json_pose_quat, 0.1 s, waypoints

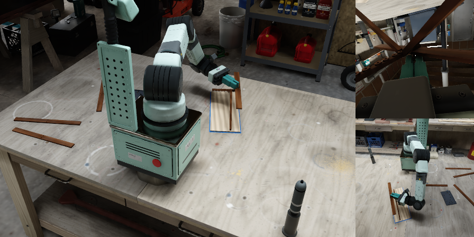R 488 -120 141, -33 -94 -13, 94 -33 1, 6. Camera -927 -554 1003, 72 37 -58, 45 -89 -1
{"arm": {"position": [0.488, -0.120, 0.141], "rotation": [0.384, 0.613, 0.433, -0.538], "gripper": 0.006}}

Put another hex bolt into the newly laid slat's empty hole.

{"arm": {"position": [0.489, -0.120, 0.140], "rotation": [0.383, 0.612, 0.438, -0.535], "gripper": 0.000}}
